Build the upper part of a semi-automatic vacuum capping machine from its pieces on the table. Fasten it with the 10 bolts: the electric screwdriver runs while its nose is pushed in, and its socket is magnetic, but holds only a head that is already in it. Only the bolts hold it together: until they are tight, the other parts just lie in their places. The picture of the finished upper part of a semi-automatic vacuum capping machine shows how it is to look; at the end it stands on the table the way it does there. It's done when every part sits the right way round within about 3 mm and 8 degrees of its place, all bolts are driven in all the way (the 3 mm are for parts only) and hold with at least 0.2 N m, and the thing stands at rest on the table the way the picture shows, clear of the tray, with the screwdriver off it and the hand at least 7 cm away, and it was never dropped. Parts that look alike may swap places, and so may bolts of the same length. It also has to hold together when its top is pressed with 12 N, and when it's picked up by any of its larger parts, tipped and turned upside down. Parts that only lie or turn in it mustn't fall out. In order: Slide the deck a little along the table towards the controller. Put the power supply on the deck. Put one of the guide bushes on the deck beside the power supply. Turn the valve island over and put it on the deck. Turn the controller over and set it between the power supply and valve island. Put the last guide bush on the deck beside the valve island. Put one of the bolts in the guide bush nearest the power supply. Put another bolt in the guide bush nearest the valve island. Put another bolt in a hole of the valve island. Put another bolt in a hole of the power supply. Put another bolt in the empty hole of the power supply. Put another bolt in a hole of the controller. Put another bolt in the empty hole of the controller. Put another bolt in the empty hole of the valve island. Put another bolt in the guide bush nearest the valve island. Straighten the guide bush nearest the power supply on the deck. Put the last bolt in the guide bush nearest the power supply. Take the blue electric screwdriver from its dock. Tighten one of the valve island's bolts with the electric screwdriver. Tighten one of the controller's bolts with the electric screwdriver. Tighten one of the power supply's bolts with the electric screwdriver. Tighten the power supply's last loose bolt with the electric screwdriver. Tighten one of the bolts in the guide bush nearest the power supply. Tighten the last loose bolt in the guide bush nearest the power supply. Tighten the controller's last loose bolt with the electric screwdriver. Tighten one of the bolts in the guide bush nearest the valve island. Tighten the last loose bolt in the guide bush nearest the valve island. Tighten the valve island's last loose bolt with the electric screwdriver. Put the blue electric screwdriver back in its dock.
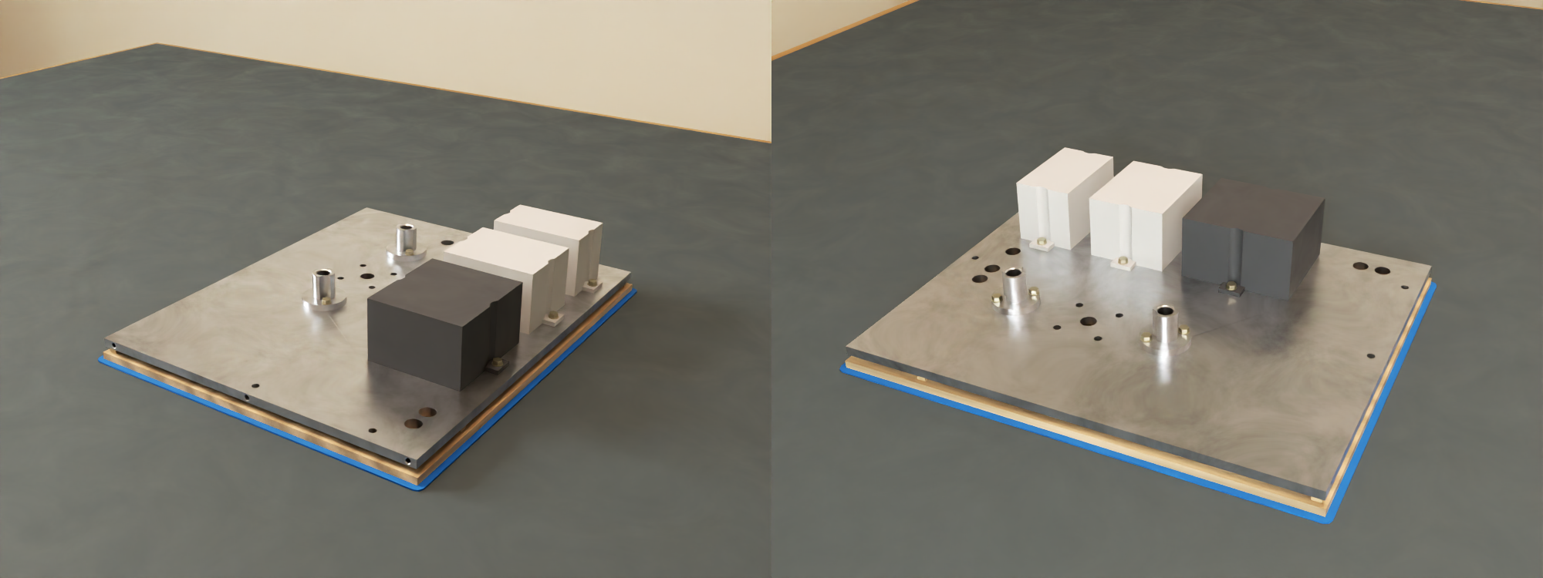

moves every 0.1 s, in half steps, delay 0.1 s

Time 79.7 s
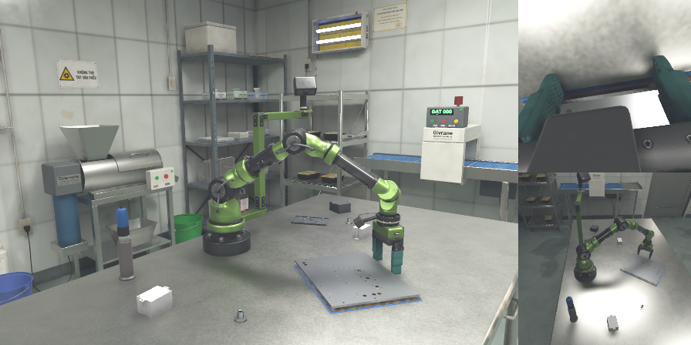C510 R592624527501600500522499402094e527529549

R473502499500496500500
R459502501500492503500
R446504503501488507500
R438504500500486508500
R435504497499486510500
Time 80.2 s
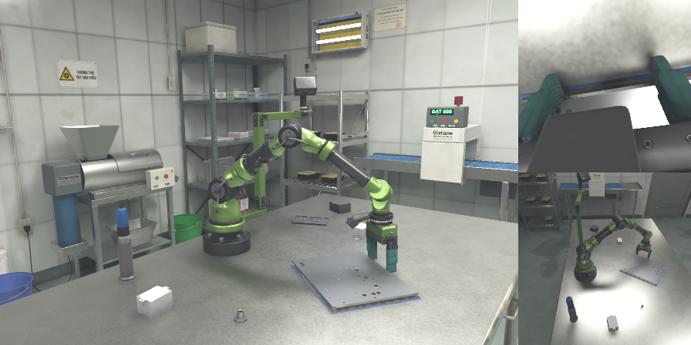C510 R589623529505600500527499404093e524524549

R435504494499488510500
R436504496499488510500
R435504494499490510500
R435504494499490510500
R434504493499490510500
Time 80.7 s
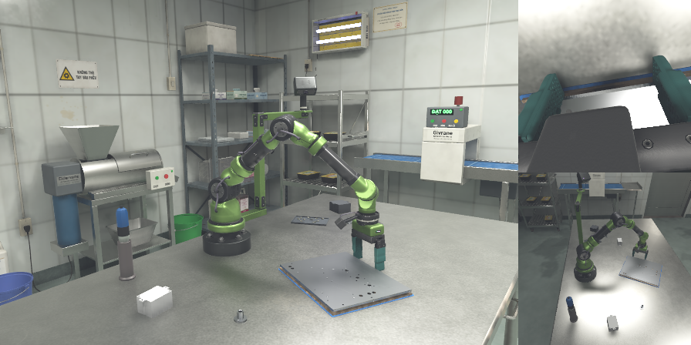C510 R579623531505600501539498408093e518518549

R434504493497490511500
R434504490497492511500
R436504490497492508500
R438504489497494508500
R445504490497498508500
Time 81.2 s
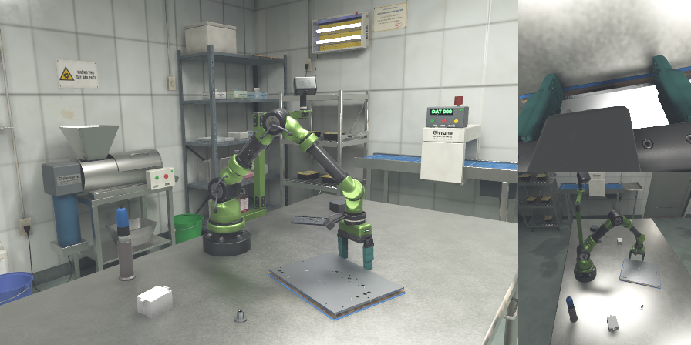C510 R569623532505600501551498414094e512514549

R455504489496502510500
R463504489
hold
R472502489497508508500
hold
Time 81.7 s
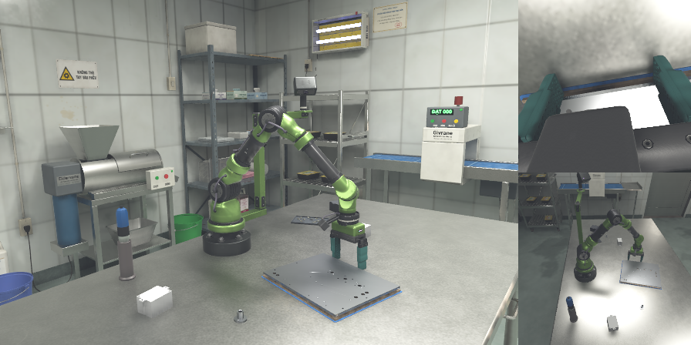C510 R565624532504600501556498417094e510512549

hold
hold
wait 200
R480504489
R482504490
R487502493
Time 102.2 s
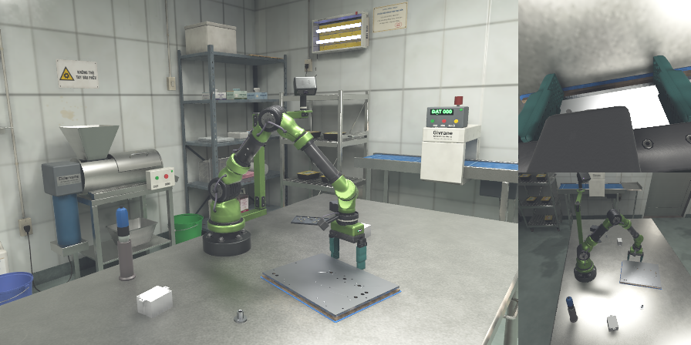C510 R564624532503600500557498418094e510512549

R493500499
R503492506
R511482511500510503500
R523470520499510501500
R525464531499516501487
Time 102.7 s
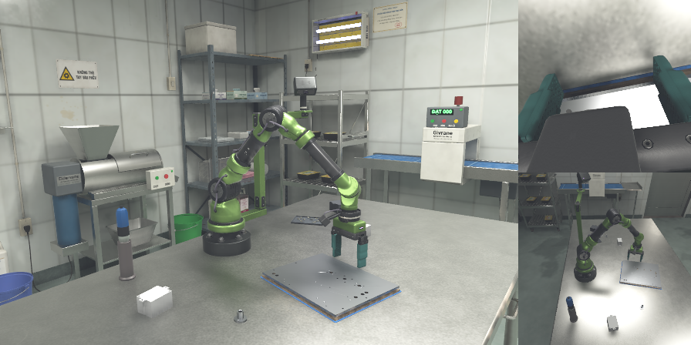C510 R566621534501600500553499415094e510512550

R527462550500528500500
R530468569500540500500
R535478586500550500500
R538484595500558500500
R538486601500562500500
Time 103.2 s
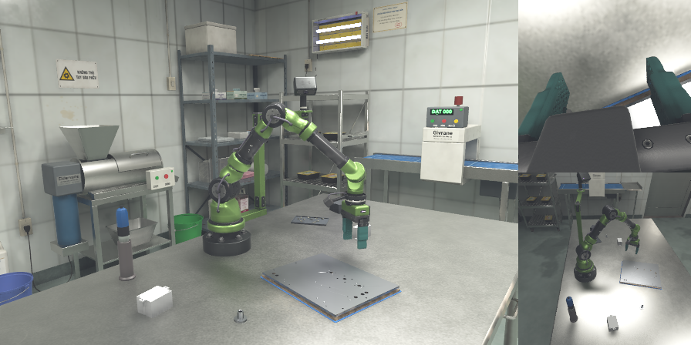C510 R573613548501600499527499404081e512509560

R539486602501562499500
R538486603501562499500
R538486603501564501500
R537486602500562500500
R535488598500560500500
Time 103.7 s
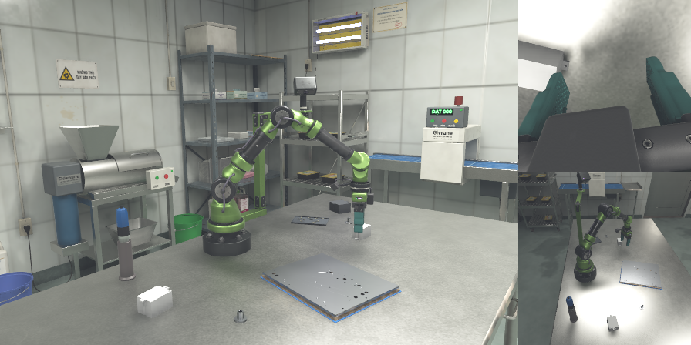C510 R585609578500600500465500406081e518511574

R531498585501552499500
R527508567501542499500
R518516544500528500500
R510518524500516500500
R504514510
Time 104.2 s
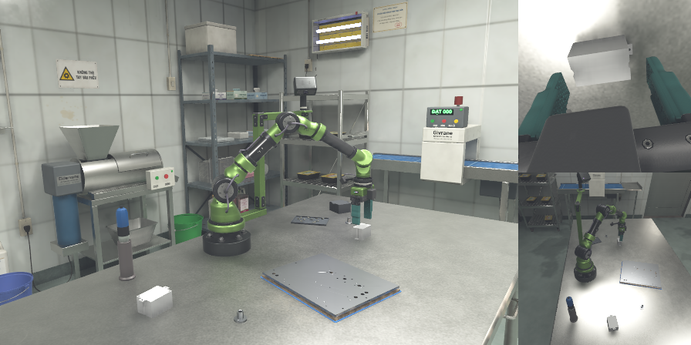C510 R592610596500600500432500426081e523517586

R503508503
hold
hold
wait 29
R500502500
R500504500
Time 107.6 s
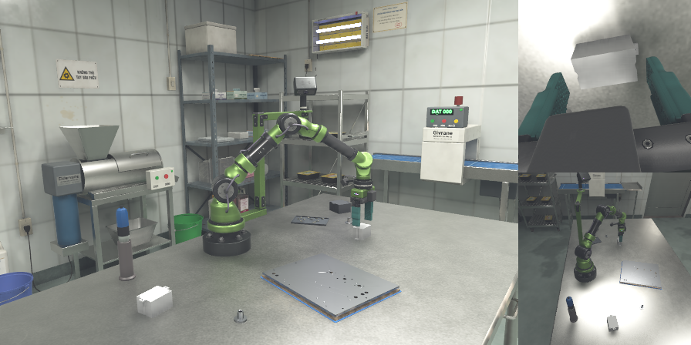C510 R592612597501600500431501427081e524518586

R500510500
R499524499
R497536500
R499538501
R500532500
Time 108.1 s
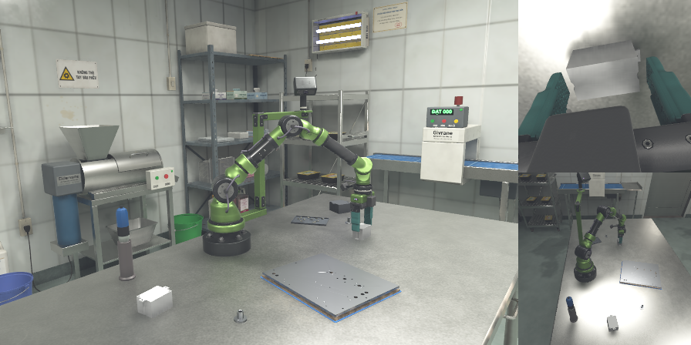C510 R592618597500600500431500427081e526520587

R500520500
R501510499
hold
R500500500
R500500500499500501460
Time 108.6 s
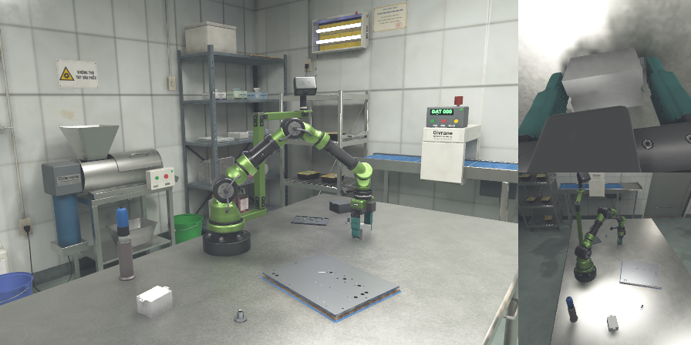C510 R592621597501600500431501427081e527522587

R500500500499500501460
R500500500500500500460
R500500500500500500460
R500500500500500500490
R500504500500500500490
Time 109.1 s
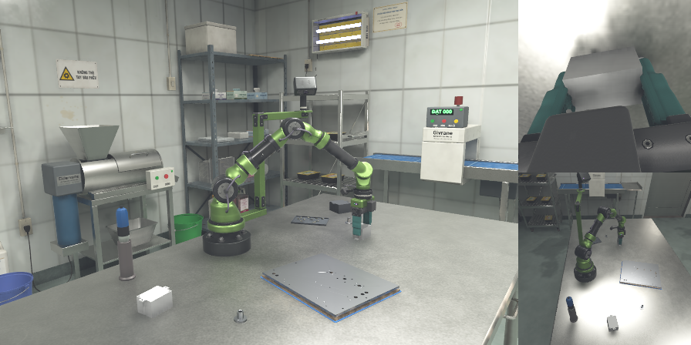C510 R592621597500600500431500427065e527522587

R500502500500500500490
R500502500500500500490
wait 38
R500500500
R500488497
R503472494499502496500
R509452483496504490500
R513436470494506486500
R519424453492508480500
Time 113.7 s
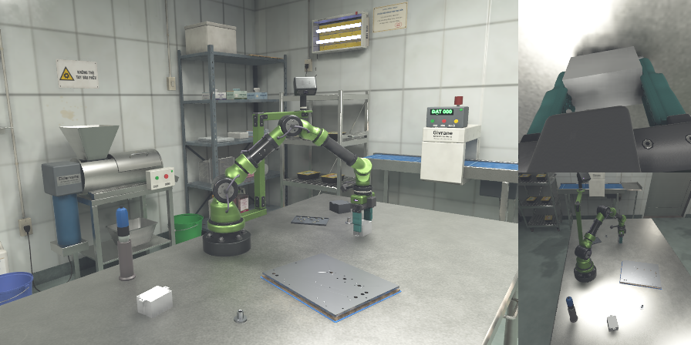C510 R593616595503600499430501428066e525519587

R524418442489510475500
R526418438487512470500
R528416435487512467500
R528416432489512466500
R528414432490512467500
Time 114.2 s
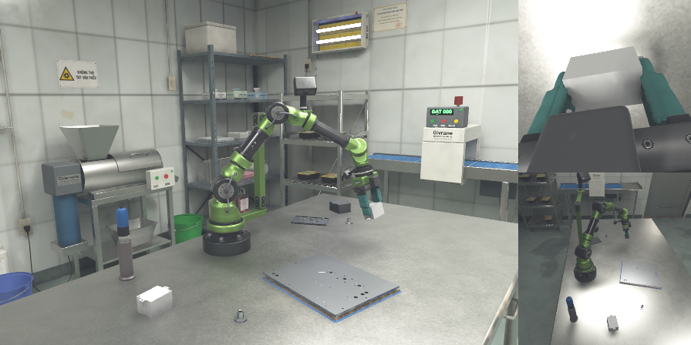C510 R599594580526596488426512434066e513508584

R528414432492512466500
R527414434492510466500
R527412434490510465500
R527412434492510466500
R526412435493510465500
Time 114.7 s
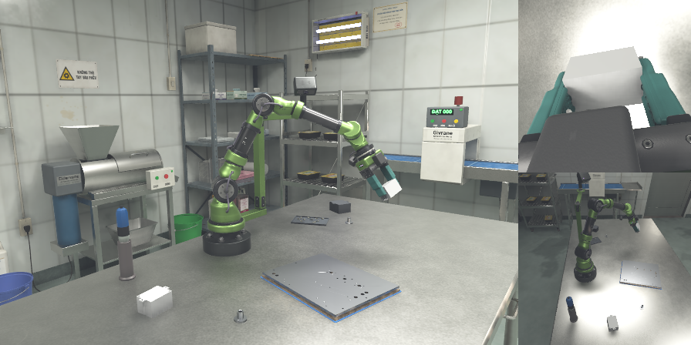C510 R606571562553582476426530440066e502501582

R526410435493510465500
R526410435493508465500
R527410434494508463500
R527410434494508463500
R524410434496506465500
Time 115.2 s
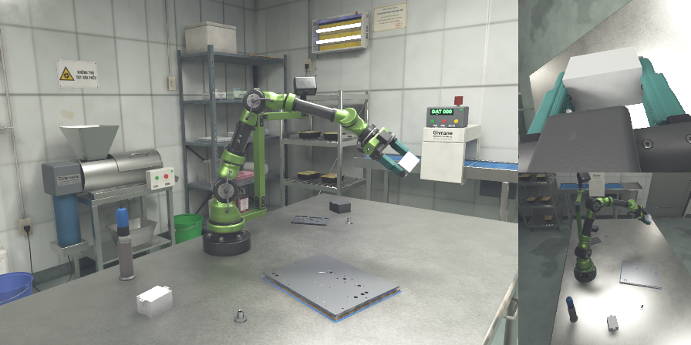C510 R613548545573559466434550444066e496499579

R524410434496506465500
R526408435496506462500
R527412436496504465500
R524414436496502465500
R519426445497502469500
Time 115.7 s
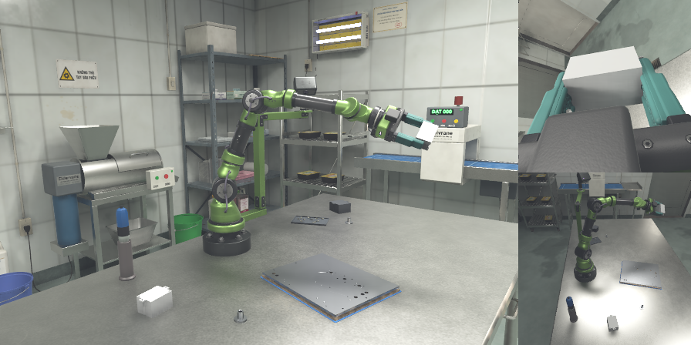C510 R619524527586531460450567445066e497499576

R514442458499502476500
R509460472499502484500
R504480487497500492500
R501492496499500496500
hold
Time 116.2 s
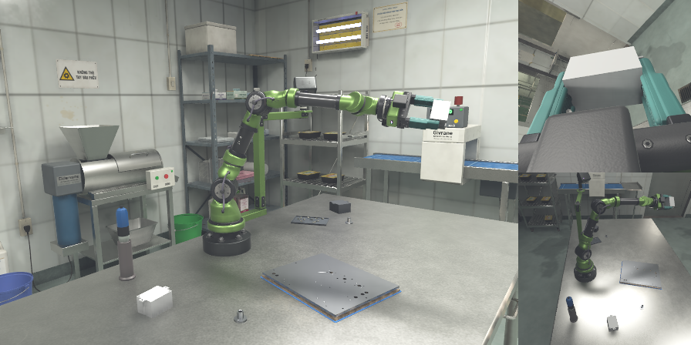C510 R622510517590514459463574444066e500500572

hold
hold
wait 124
R499500499
R497504497503500500500
R490516493514502500500
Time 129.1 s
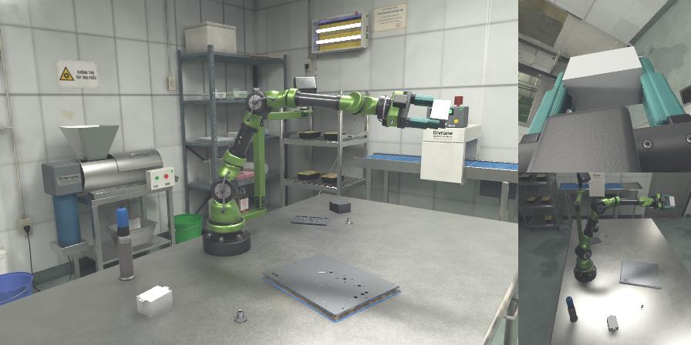C510 R622510517590513459463574444066e500500572

R477530486527504501500
R466548477540508503500
R455562472552512504500
R448572467561516504500
R442574464565520503500
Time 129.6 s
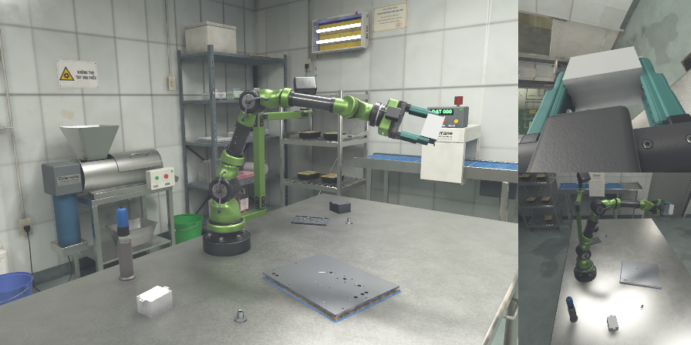C510 R614522512587529459459588475066e495499567

R442578464566524504500
R442580464565528506500
R442578464564532507500
R441578463561534507500
R441578463557536509500
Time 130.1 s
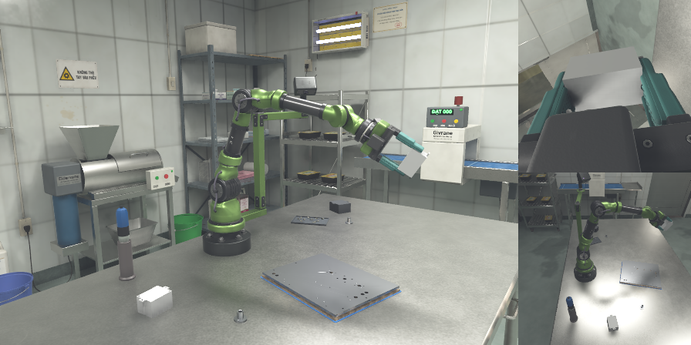C510 R598543502575555465458582539066e490498562

R441580463555540510500
R441578466555544510500
R438576466554546511500
R436574464549548513500
R438574463545550514500
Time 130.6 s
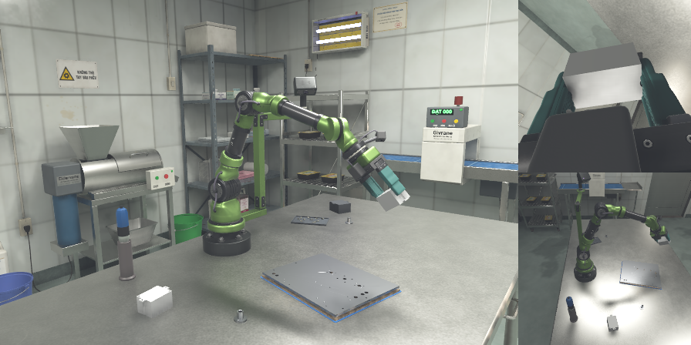C510 R582564493557577473478546586066e492500559

R439574464542552514500
R439574464541554516500
R439576464538556518500
R439576464534558520500
R439574467531558520500
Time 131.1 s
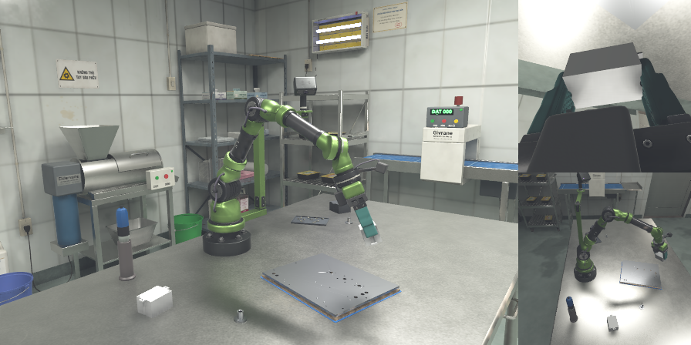C510 R566584484534593484522509597066e500505552

R441572469528560520500
R441572466525560523500
R438572466521560524500
R445568470516552521500
R456564476510542518500
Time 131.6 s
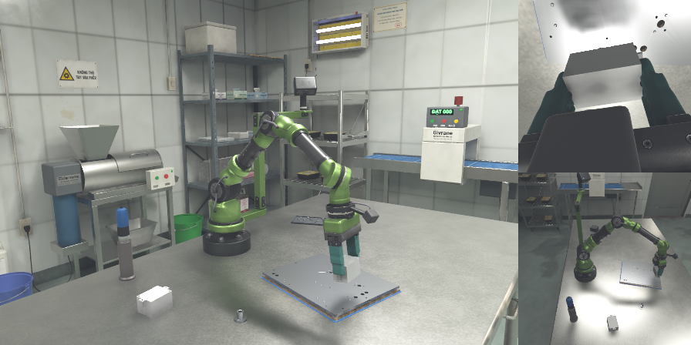C510 R549604475509600495570497572066e511516542

R470552484507528513500
R483538491504516507500
R493524496
R499512499
R500504500
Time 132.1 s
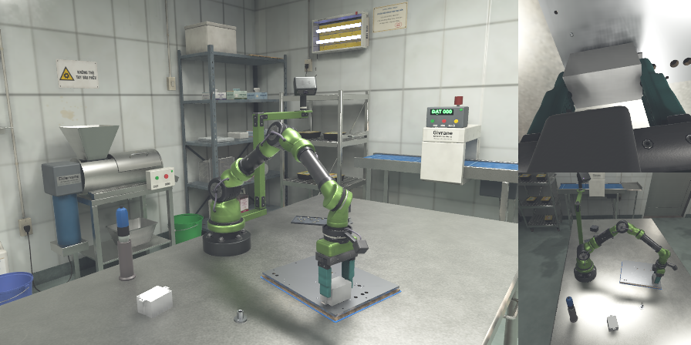C510 R544615472500600499582500558066e516524537

hold
hold
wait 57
R501500499
R503500500499502499500
R503502500496502496500
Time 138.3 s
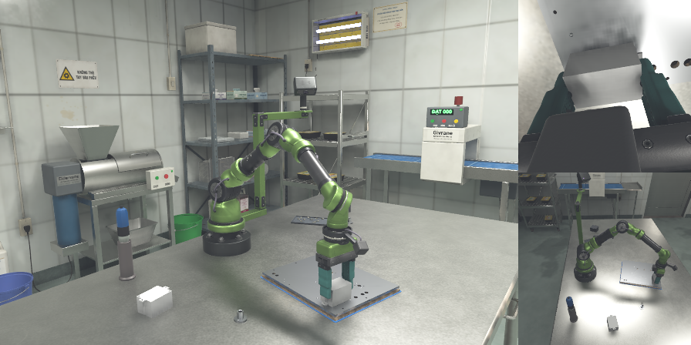C510 R544615472500600499582500558066e516525537

R503502500
R503504500
R501504499
R500504500
R500502500499500499500
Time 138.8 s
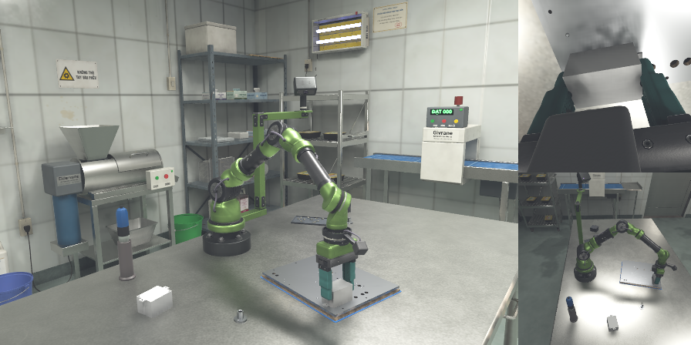C510 R545616472502600497582500557066e516524537

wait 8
R500502500500500500514
R500502500500500500512
hold
hold
hold
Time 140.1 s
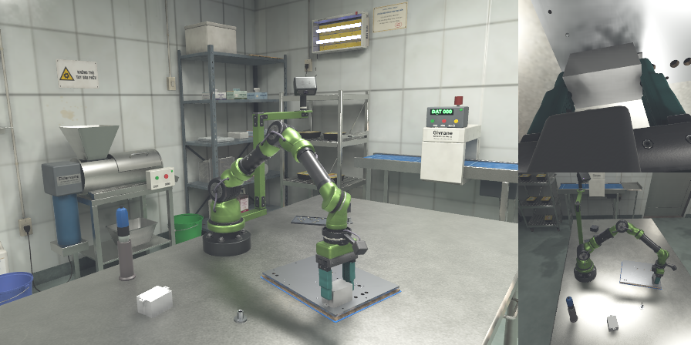C510 R545616472502600497582500557066e516524537

hold
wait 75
R500498500
R500496500
R500490500
R499480501
